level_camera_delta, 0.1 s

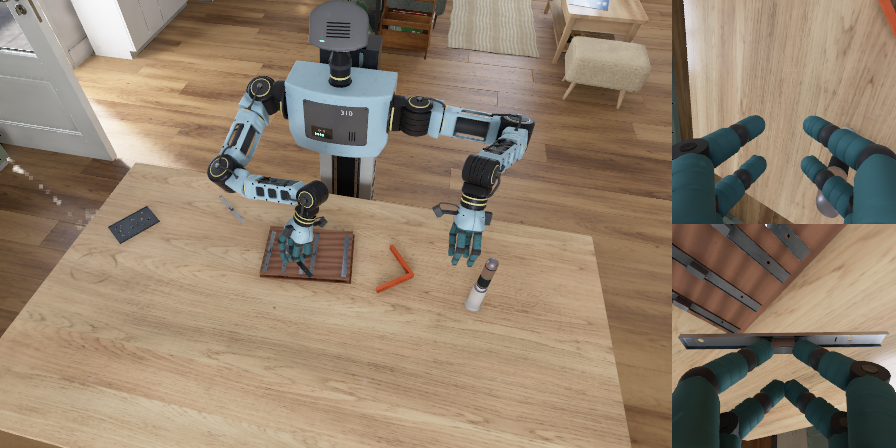R -139 1029 727, -33 91 -24, 60 1 -80, 13, tips 18 -15 131, 19 14 130, -19 6 130, -19 -6 130. L 306 880 621, -10 89 -45, 6 46 89, 28, tips 19 22 131, 19 -22 131, -19 -22 131, -19 22 131. Base. Camera 1166, 0 77 64, 100 1 0

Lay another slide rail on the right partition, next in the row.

R536517524499529500487t500505498i500491497m500492496r500508496 L500500500500500500501t500500500i500500500m500501500r500500501 B500500500
